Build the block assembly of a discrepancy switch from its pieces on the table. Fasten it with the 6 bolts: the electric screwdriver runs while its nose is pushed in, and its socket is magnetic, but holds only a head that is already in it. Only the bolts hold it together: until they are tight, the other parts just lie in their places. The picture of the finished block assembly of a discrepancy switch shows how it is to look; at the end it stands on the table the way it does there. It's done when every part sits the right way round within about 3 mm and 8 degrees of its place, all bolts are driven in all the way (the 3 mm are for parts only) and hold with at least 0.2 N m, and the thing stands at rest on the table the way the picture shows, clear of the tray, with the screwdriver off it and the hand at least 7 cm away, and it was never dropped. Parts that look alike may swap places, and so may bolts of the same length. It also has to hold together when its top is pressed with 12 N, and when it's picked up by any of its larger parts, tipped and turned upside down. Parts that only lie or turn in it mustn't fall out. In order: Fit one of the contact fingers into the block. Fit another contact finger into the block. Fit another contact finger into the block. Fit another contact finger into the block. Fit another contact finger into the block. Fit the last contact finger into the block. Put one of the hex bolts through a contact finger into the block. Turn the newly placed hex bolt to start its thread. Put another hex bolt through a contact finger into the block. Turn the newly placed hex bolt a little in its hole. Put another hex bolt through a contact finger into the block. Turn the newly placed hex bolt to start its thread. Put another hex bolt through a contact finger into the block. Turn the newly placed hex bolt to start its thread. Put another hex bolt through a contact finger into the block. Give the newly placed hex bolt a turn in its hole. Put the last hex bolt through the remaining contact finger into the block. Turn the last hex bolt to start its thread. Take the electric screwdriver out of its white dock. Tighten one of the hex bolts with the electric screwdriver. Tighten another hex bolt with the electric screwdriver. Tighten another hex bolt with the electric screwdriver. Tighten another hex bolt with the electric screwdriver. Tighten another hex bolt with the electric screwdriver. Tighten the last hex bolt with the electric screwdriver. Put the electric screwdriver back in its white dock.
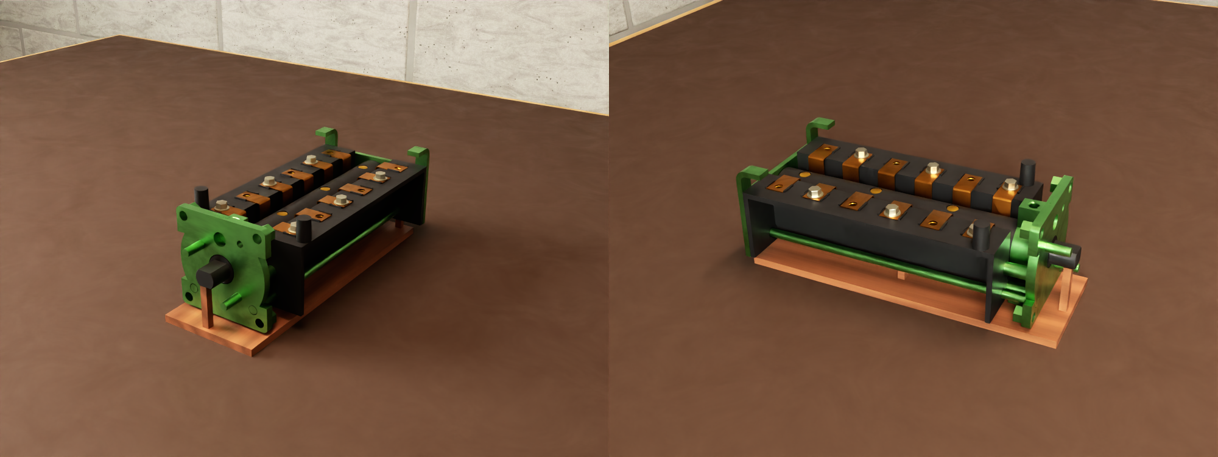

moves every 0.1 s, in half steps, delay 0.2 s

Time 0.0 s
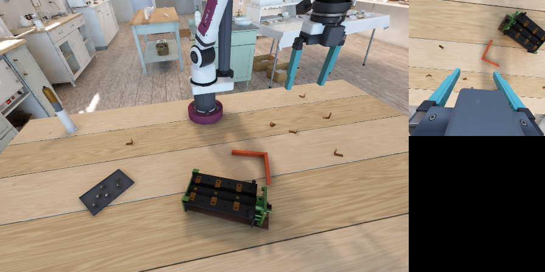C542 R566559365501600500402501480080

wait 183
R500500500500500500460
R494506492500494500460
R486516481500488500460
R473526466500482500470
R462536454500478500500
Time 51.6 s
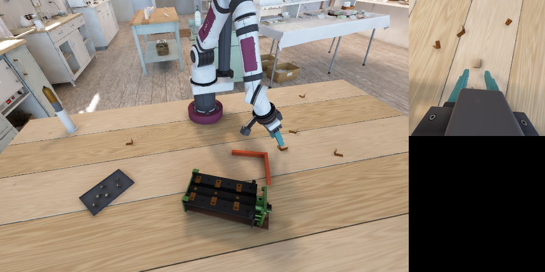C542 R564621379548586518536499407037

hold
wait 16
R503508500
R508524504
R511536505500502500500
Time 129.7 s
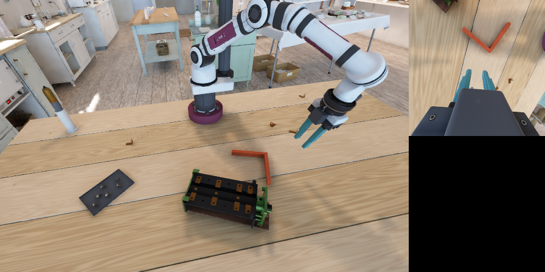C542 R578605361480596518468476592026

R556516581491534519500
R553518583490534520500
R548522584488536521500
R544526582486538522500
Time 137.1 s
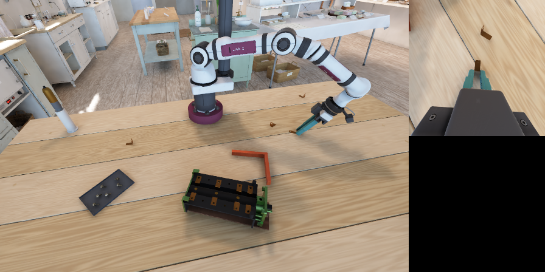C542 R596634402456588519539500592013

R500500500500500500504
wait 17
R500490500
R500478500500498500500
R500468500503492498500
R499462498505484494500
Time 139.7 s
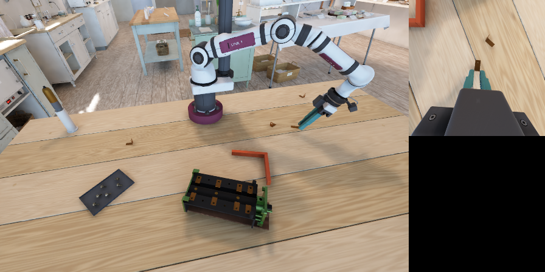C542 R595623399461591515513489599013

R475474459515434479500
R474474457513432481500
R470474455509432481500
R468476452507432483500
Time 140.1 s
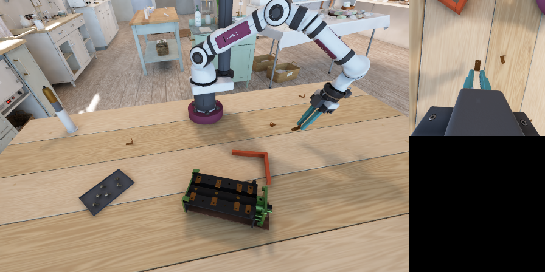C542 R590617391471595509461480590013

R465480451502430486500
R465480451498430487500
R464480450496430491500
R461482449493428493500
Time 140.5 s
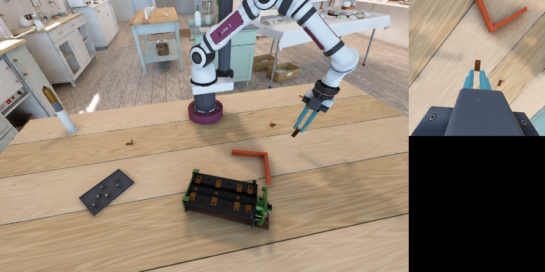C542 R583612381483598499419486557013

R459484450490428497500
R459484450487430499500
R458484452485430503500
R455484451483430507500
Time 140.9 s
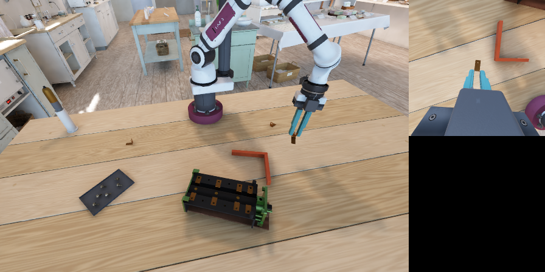C542 R574609371492598485400493506013

R455484451481432511500
R454486454479434515500
R453486452477434519500
R452486454478436524500
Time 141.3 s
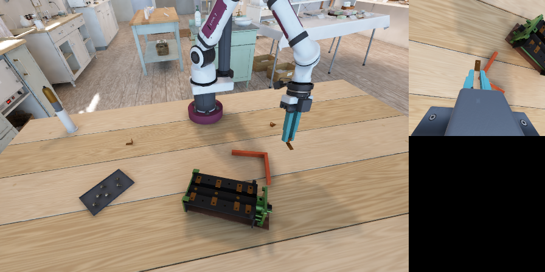C542 R563606361498595469412483456013

R450488455477440529500
R450490458475440533500
R450490458476442535500
R450492458477446539500
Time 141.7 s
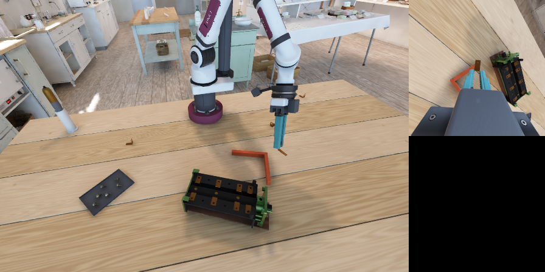C542 R551603351499588452447459426013

R450492458477448544500
R451492459478450548500
R449494460479452550500
R447496461481454553500
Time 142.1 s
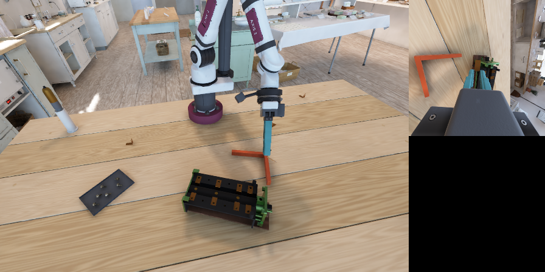C542 R539602342495578438497438422013

R447496464484456556500
R448496466485460558500
R451500469486462559500
R453502470487462561500
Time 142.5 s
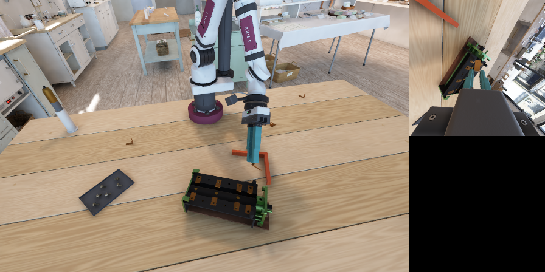C542 R526601333487566426554442439013

R455504471491464563500
R458508476494468564500
R466512480495470561500
R474516484497472557500
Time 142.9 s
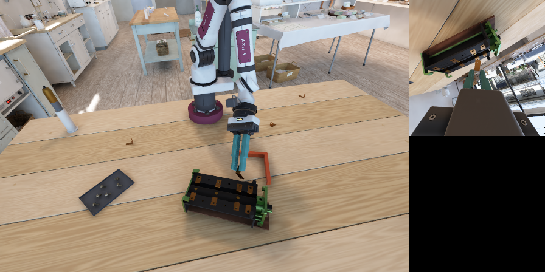C542 R517601328481556419586469458013

R485520489499478543500
R494522495500486527500
R497516500499494513500
hold
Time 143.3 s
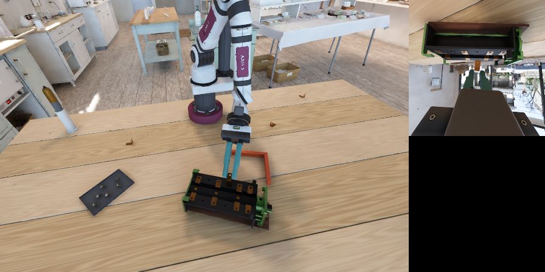C542 R513605325478548415597500474013

hold
R502500499500500500500
hold
hold
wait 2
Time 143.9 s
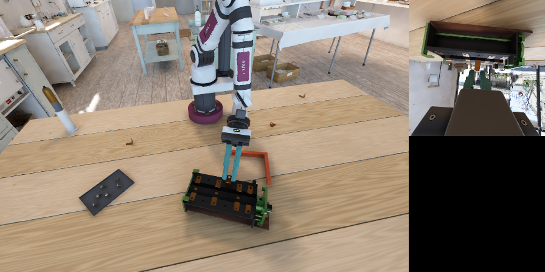C542 R513606325477548415597501475013

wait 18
R500502500
R501512502
R501522502
R501526504
R501524504
R501520504
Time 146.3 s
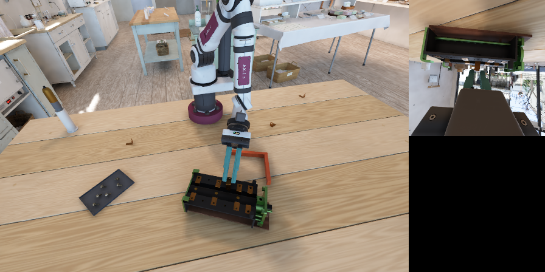C542 R513610326477547415597501475013

R501514502
R500508500
R500504500
R500504500
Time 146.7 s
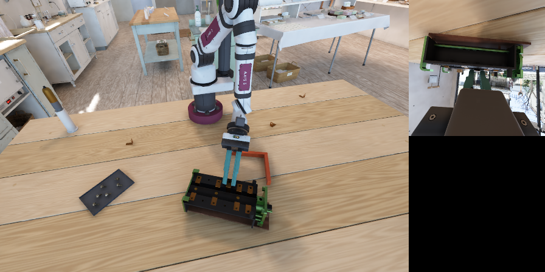C542 R513613326477547415597501475013

hold
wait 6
R500502500500500500514
R500502500500500500503
hold
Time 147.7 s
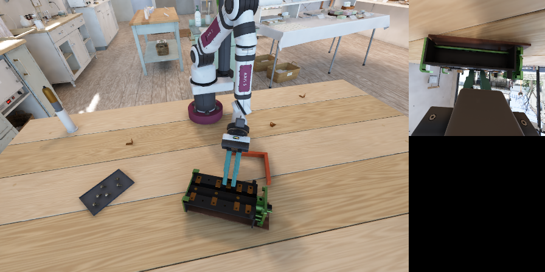C542 R513614326477548415597501475013

hold
hold
hold
hold
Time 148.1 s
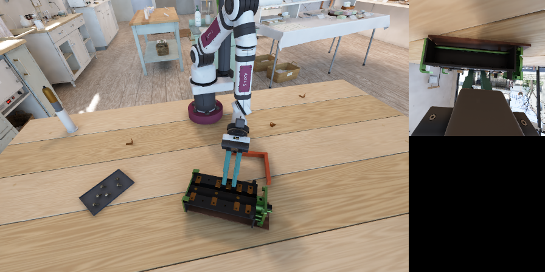C542 R513614326477548415597501475016

hold
hold
hold
hold
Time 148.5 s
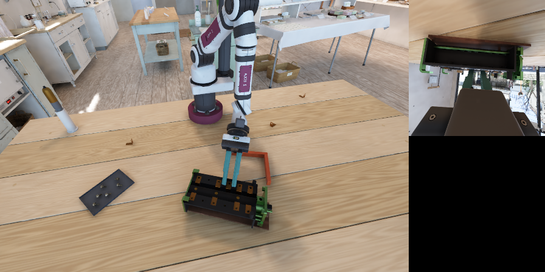C542 R513614326477548415597501475016

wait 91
R500494500
R500488500500500500497
R500478500500500500507
R500468500
R501454502501502492500
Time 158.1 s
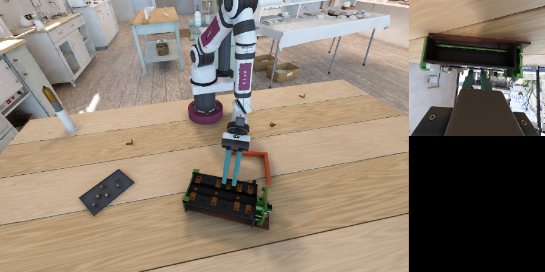C542 R514611326477547415597501475016

R506436501502504479500
R516418505504508465500
R524408512508512453500
R537410520511516443500
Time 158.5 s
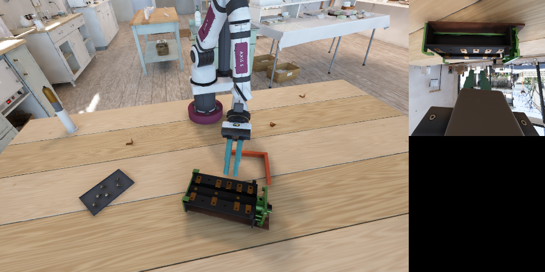C542 R515598327482552417595487472013

R552416527513518436500
R561428533516518434500
R563440536519520437500
R559452534519518444500
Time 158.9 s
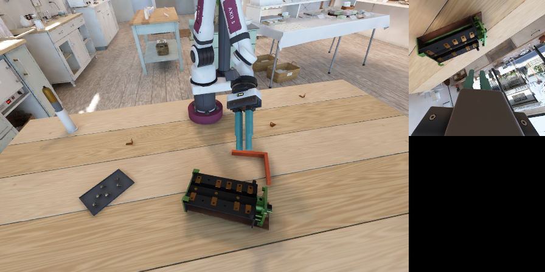C542 R525580333499564423575450457013

R555464532518516453500
R551474530517516458500
R552478534520518459500
R558480542524522455500
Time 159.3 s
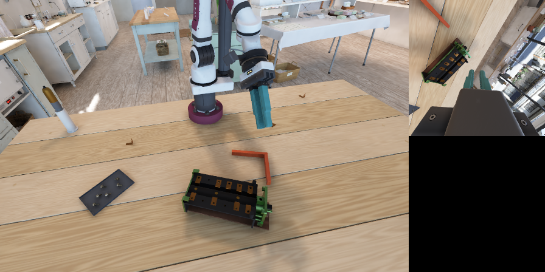C542 R538572341515571431546433441013

R570480553529528452500
R577482563535532450500
R580486570539532447500
R581492575541534451500
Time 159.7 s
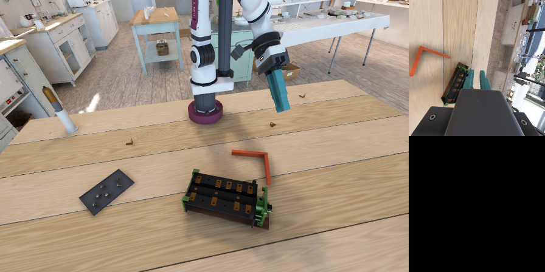C542 R552567352528576441507438422013

R579498579542536455500
R577502583544536458500
R575504584545536460500
R571506584546536462500
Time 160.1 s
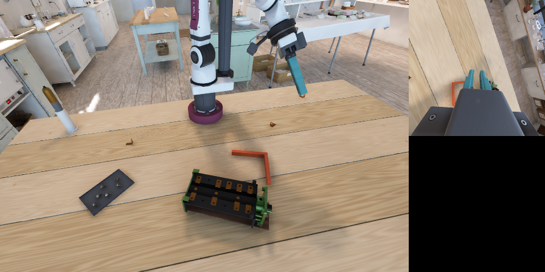C542 R570565369540579455466467412013

R568510587547536466500
R567514590549536469500
R564516592551536471500
R558520594550536474500
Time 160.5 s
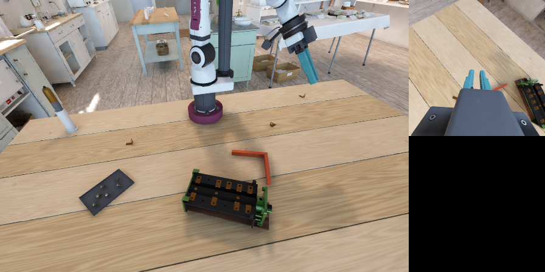C542 R585566387550580468437508422013

R556522595552536477500
R552526596554536479500
R549528595555536480500
R545532593557534483500
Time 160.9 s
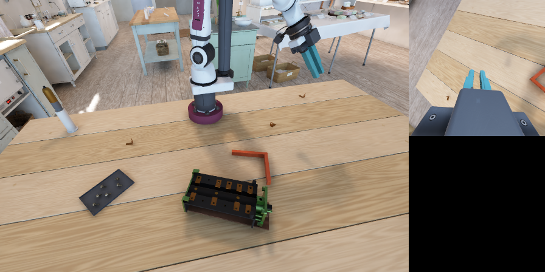C542 R598570407558580482424545453013

R542536596558532488500
R540538592557532491500
R536538587557530493500
R530538582555526497500
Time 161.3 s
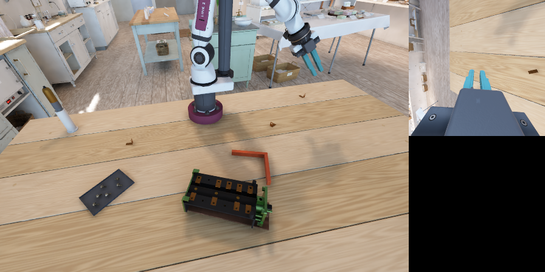C542 R607577426563577498423563497013

R527540579552522500500
R526546580554524500500
R524554584560526504500
R523562582560524508500
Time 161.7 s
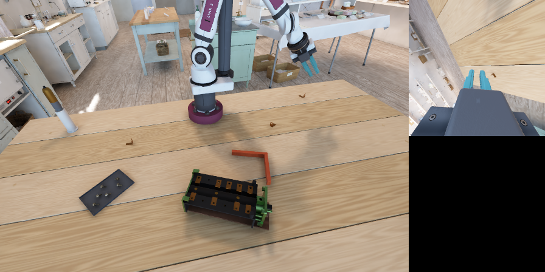C542 R614586443565574515427557537013

R522570578560522511500
R520578569558522512500
R518584563558520515500
R515586551551518515500
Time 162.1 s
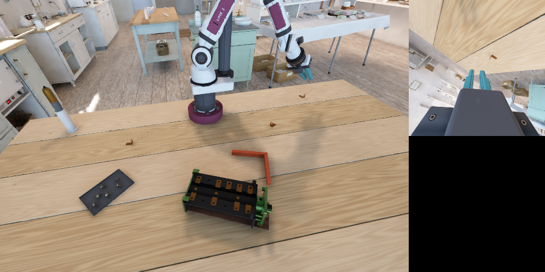C542 R619601459564569534434527570013

R511586539543514516500
R510572527531510512500
R510554517519508509500
R505532511510504503500
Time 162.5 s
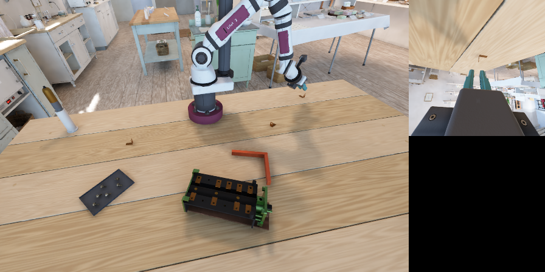C542 R622618467562562548441496580013

R501512504
hold
R500502500
hold
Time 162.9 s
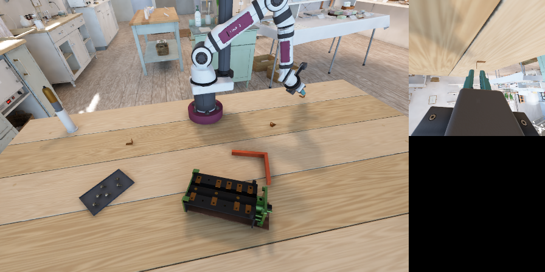C542 R623622468562561550442492581013

hold
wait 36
R506506505
R517516513501496502500
R523522518
